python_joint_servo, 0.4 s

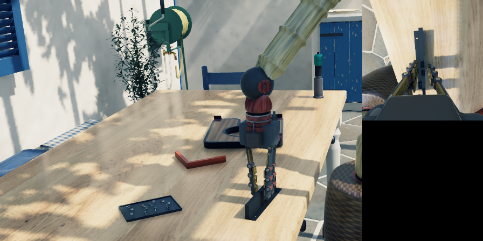R joints -40 -17 42 111 0 44 -43, 327 248 41, 0 0 -100, 99 -13 0, 26. Torso joints 18. Base. Camera 20 1516 591, 36 -89 -26, -93 -36 -8
arm.servo_j([-0.697, -0.291, 0.729, 1.936, -0.004, 0.766, -0.743])
arm.gripper.move(0.026)
torso.move(0.018)
base.move(0.000, 0.000, 0.000)

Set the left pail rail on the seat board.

arm.gripper.move(0.001)
